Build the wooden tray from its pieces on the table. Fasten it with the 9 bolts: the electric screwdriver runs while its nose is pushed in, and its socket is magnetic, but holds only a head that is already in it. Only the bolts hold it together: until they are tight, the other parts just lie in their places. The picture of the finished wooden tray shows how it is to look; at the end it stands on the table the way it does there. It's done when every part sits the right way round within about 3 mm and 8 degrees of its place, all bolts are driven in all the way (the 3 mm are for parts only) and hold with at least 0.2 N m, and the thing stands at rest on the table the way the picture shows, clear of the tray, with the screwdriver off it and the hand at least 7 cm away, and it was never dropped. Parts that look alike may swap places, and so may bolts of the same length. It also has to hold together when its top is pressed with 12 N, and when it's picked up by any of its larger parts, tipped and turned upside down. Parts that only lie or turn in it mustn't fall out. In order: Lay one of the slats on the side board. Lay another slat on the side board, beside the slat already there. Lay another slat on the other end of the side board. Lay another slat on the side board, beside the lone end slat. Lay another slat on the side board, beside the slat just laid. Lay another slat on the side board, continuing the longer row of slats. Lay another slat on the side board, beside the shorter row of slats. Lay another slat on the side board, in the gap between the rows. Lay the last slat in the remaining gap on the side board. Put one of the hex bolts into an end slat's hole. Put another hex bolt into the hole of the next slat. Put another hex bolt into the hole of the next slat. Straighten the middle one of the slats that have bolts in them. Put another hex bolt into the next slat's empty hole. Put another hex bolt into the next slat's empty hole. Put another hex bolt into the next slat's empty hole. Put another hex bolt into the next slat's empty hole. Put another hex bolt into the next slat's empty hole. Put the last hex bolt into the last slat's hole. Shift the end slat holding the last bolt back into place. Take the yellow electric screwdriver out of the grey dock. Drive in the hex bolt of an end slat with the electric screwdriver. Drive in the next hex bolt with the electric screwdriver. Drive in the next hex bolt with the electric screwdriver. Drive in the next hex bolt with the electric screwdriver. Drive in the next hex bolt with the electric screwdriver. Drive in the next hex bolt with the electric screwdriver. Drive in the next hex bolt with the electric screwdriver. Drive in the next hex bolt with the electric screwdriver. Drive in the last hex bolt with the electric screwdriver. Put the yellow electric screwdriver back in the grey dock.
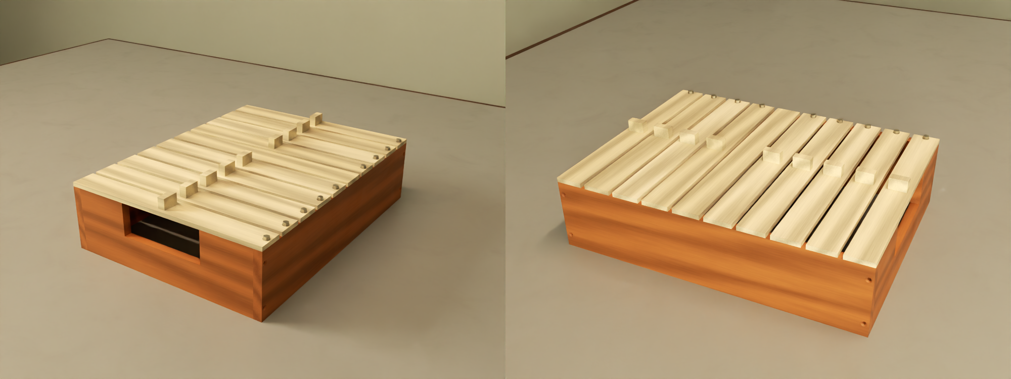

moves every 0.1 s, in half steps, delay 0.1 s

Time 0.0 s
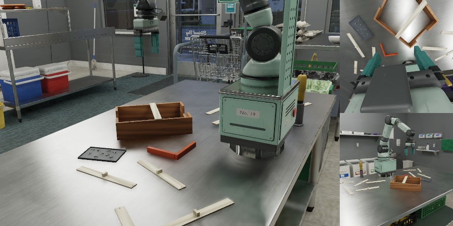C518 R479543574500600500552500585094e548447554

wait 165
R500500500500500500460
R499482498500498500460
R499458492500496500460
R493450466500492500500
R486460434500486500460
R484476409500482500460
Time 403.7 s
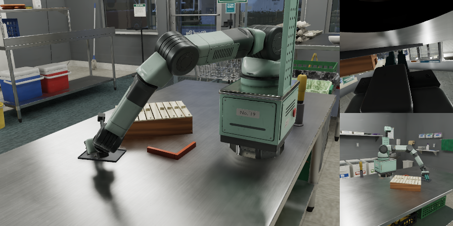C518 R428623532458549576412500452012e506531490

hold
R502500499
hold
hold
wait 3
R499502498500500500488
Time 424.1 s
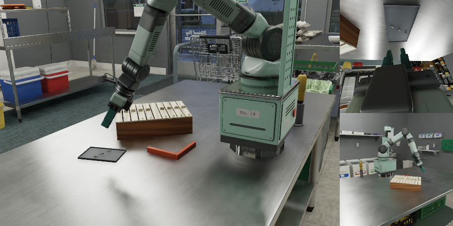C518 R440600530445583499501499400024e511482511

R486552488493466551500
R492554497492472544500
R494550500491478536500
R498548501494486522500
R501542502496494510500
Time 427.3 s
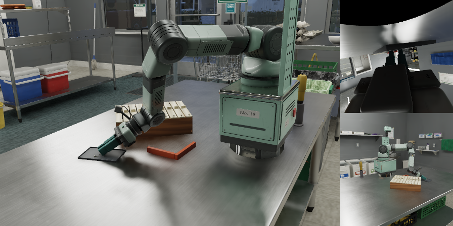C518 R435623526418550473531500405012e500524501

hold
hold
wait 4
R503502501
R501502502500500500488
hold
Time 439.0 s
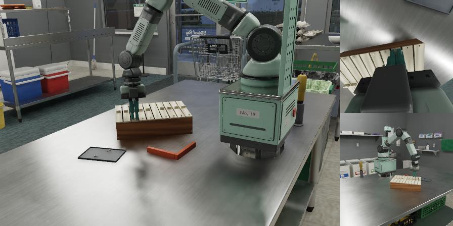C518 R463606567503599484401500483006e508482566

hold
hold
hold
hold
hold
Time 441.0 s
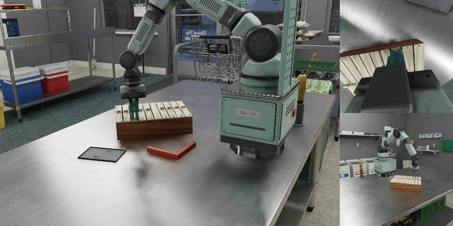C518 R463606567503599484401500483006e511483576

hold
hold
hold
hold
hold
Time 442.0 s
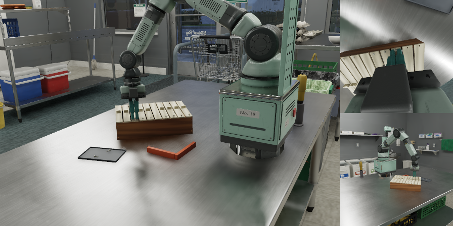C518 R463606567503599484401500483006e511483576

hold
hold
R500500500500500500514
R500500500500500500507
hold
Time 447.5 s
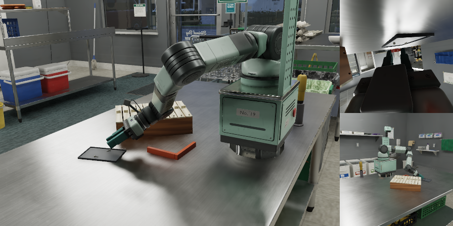C518 R442618532416550478525500403024e510538484

R498512501
R498512501
R496510502
R494508500
R493506499
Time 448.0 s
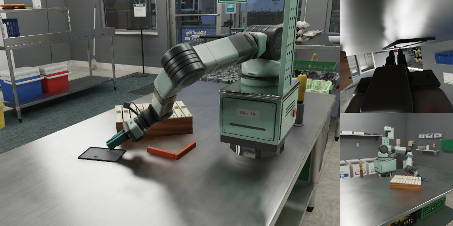C518 R441620532416550478525500403011e510540485

R497506499
R500506500
R500506500
R500508500
R500508500
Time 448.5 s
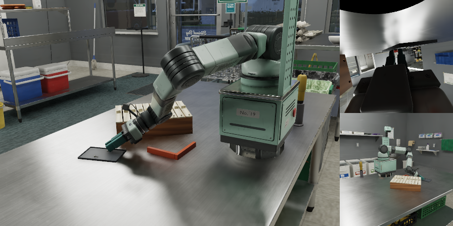C518 R440622532416550478525500403011e510541485

R499506498
R502500499
hold
hold
hold
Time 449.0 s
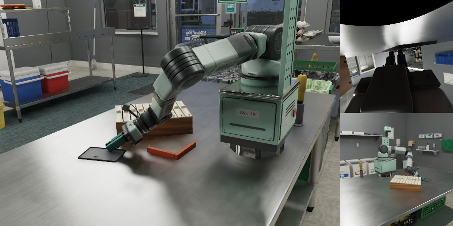C518 R440623532416550478525500403011e510541485

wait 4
R500498500
hold
R501498497
R500500496
R502500495
hold
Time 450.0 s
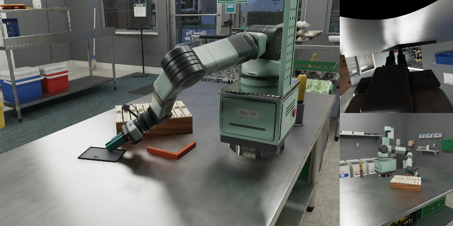C518 R441622532416551478525500403011e510541485

hold
R500502500
hold
R500504500
R500506500
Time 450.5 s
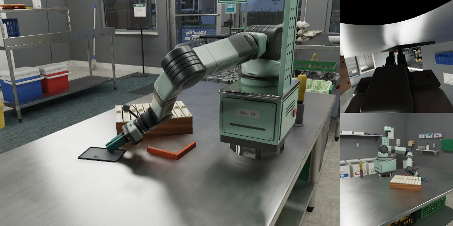C518 R441623531416550478525500403011e510541484

R500500500
hold
hold
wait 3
R500500500500500500489
hold
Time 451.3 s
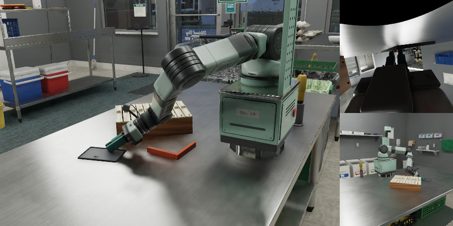C518 R441623531416550478525500403011e510541484

hold
hold
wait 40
R500496500
R500476500500504500500
R498452501500512500500
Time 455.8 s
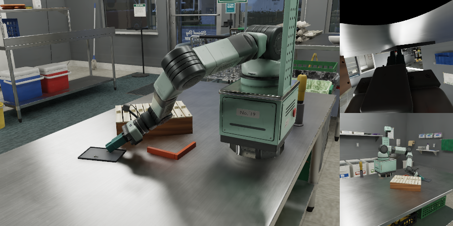C518 R441622531416550478525500403006e510541484

R500434504499530498500
R502428510500548496500
R504432520501558491500
R508436529500562485500
R512446538497564477500
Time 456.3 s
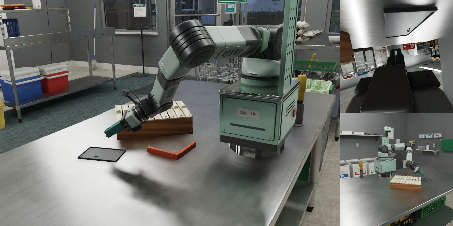C518 R441607533415553504495500400006e517521477

R514456544493562473500
R515468548488560470500
R518476549483558468500
R519484546477554466500
R517488547472552464500
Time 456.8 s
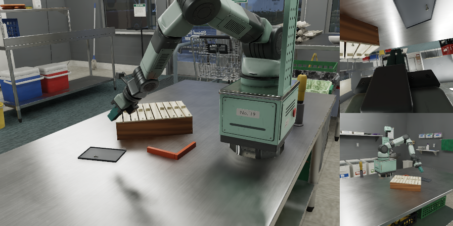C518 R445596545443572539444500417006e520493485

R515492546467548466500
R517494545461548469500e461448652
R520496544458544472500
R522498543454542473500
R522502543451540477500
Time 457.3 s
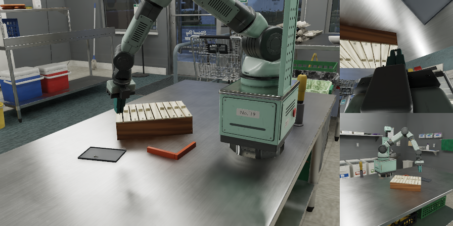C518 R451594558487596526412501453006e509476529

R519508542449538482500
R516520534451534486500
R512534523459526489500
R507542512474516494500
R502540506486510497500
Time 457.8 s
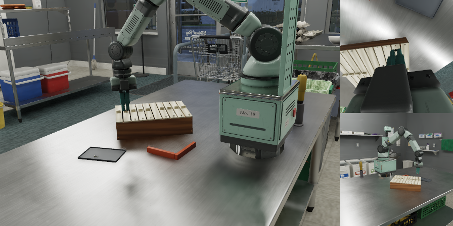C518 R455597566503599490402501479006e507480555

R498526501
hold
hold
hold
hold
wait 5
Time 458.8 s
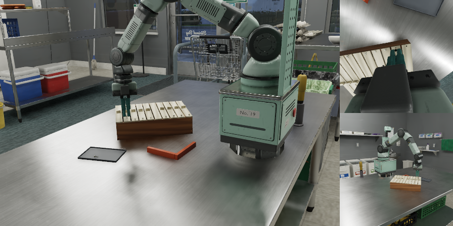C518 R455603566503599484401501483006e505484560

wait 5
R500502500
R501506502
R502508504
R501506502
R500504500
hold
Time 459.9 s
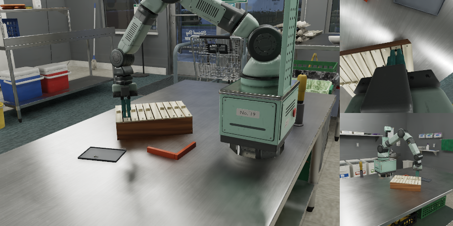C518 R455605567503599484401501483006e505485560

R500502500
R502502499
R502502499
R500502500
R497502499
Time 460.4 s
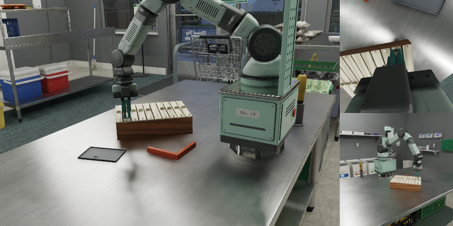C518 R456605567503599484401501483006e505485560

R497504499
R497504499
R499502498
R501502497
R504502498
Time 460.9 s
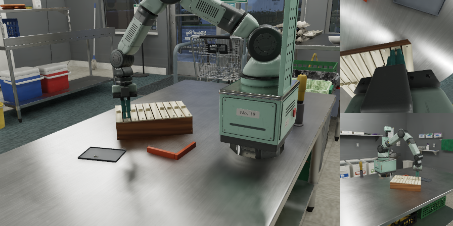C518 R455605566503599484401501483006e504485560

hold
R502502499
R499502498
R498502496
hold
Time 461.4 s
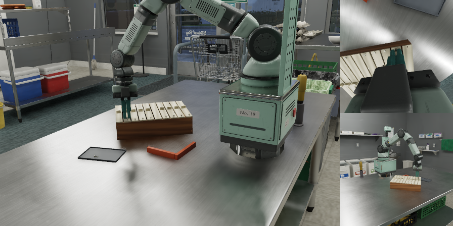C518 R455605566503599484401501483006e504485560

hold
R500502500
R501502502
hold
hold
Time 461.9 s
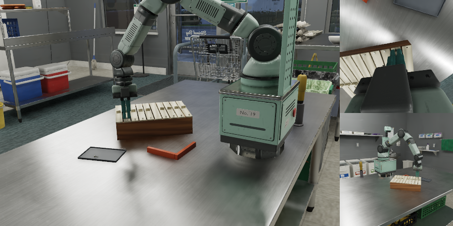C518 R455605566503599483401500483006e504485560

hold
hold
hold
hold
hold
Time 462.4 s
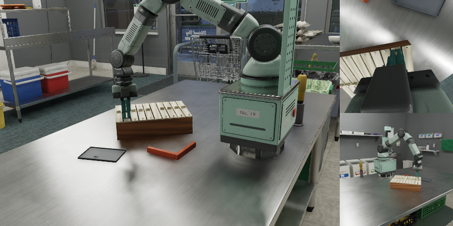C518 R455605566503599483401500483006e504485560

Re525508591
hold
hold
R498502501
hold
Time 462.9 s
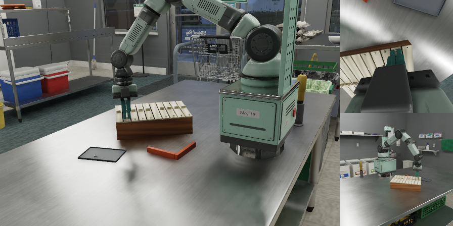C518 R455605566503599484401501483006e508486572

hold
hold
hold
hold
hold
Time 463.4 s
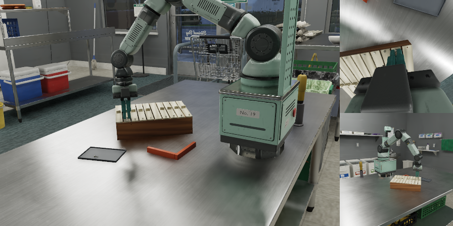C518 R455605566503599483401501483006e508486572

hold
R501502502
R502502504
R501504502
hold
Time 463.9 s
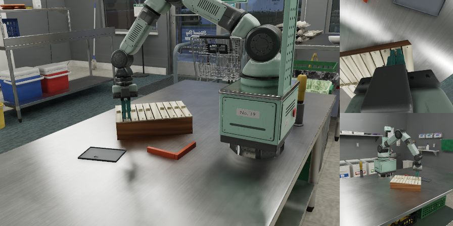C518 R455605566503599483401500483006e508486572

R500506500
R500504500
hold
hold
hold
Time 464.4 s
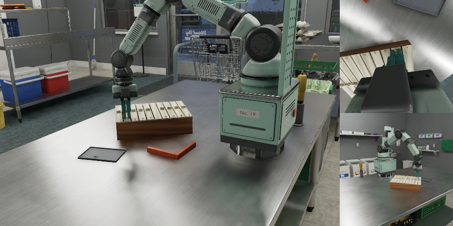C518 R455605566503599483401501483006e508486572

R503502501
R502502499
R501502497
R499504498
R497504499
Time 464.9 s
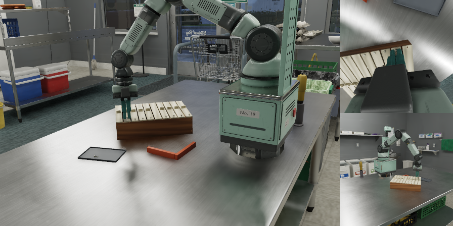C518 R455605566503599484401501483006e508486572

hold
R498502501
R499502503
R500502504
hold
R502502506
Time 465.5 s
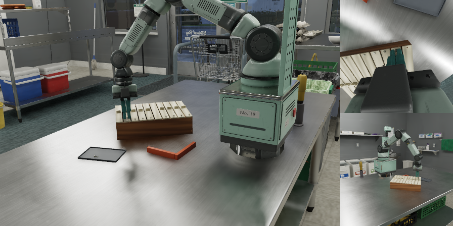C518 R455605566504599483401501483006e508486572

R503502503
hold
R504504498
R504502494
R503504492
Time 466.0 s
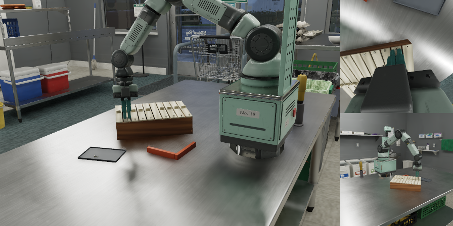C518 R456605567503599484401500484006e508486572

hold
R499502492
hold
R497504493
R495502498
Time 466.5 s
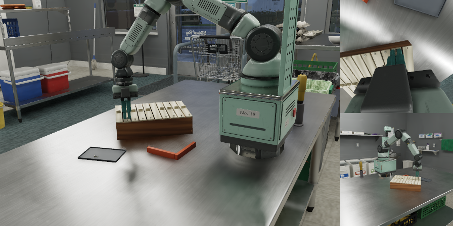C518 R456605566503599484401501483006e508486571

R495502498
R496502500
R496502502
R495502504
R497502503
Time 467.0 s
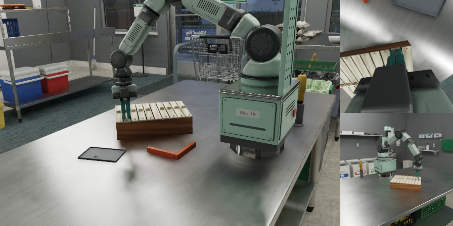C518 R455605566504599484401501483006e507487572

R499502503
R500502500
R500502500501498502500
hold
R500500500
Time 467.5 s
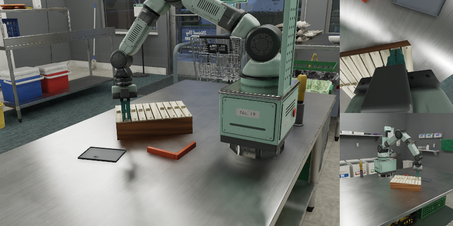C518 R455606566503599484401500483006e507487572

R500502500
R500502500502500499500
R500504500
hold
R500504500
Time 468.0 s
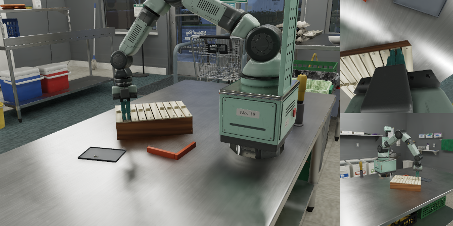C518 R455606566504599484402501482006e507487571

R500504500502500499500
hold
hold
hold
R501504502
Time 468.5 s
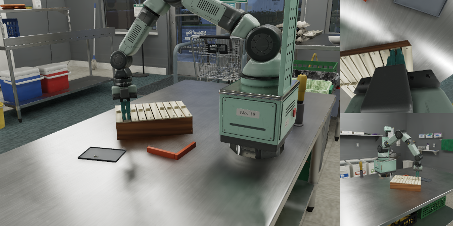C518 R455606566504599485402501482006e507487571

R501502502
hold
hold
R500504500
R501504502
R503504501
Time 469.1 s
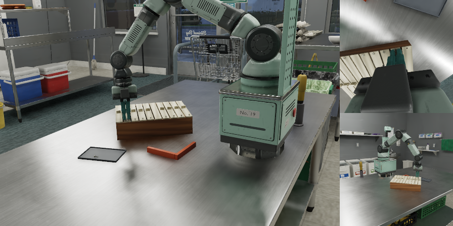C518 R455606566504599485402501482006e507487571

R502502499
R499502498
R499504498
hold
R498504501
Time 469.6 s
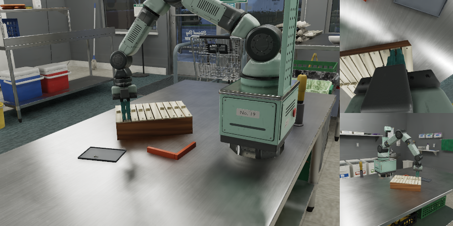C518 R455606566504599485402501482006e507487571

R496502502
R499502503
hold
R500502504
R502502504
hold
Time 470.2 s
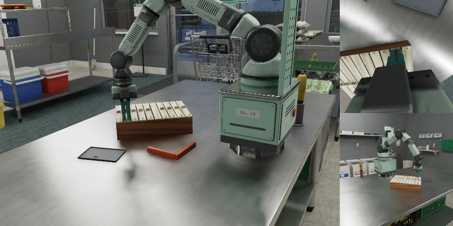C518 R455606566504599484402501482006e507487571

R503502503
R504504500
hold
R504502498
hold
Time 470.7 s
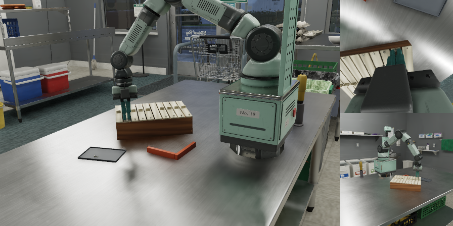C518 R455606566503599485402501482006e507487571

R502504495
R500504496
R498504494
hold
R495502493
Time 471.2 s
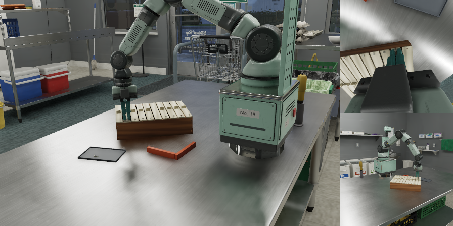C518 R455606566504599485402502482006e507487571

R494502496
R492502497
hold
R495502498499498503500
R497502499
